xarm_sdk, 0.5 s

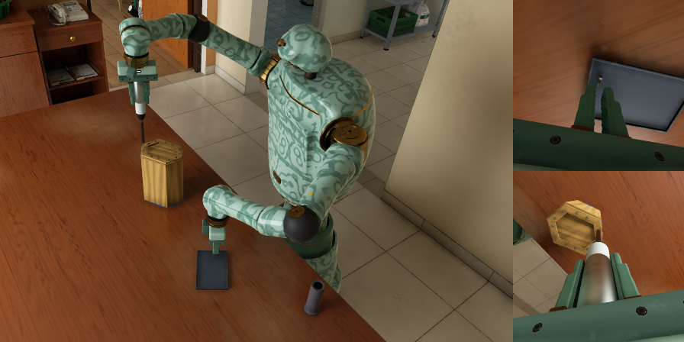R 581 -172 396, 0 0 -100, 99 -17 0, 31. L 449 176 36, 0 0 -100, 36 93 0, 9. Base. Camera 835 1080 1133, -38 -69 -62, -90 42 9
right.set_servo_cartesian([580.8, -172.3, 396.1, -179.9, 0.1, 80.2])
right.set_gripper_position(237)
left.set_servo_cartesian([449.4, 176.0, 36.1, -179.8, -0.1, 158.9])
left.set_gripper_position(73)
base.move(0.0, 0.0, 0.0)

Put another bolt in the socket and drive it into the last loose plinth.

right.set_servo_cartesian([581.0, -170.6, 381.2, -180.0, 0.1, 80.2])
right.set_gripper_position(0)
left.set_servo_cartesian([451.0, 176.3, 22.0, -179.8, -0.2, 158.5])
left.set_gripper_position(75)
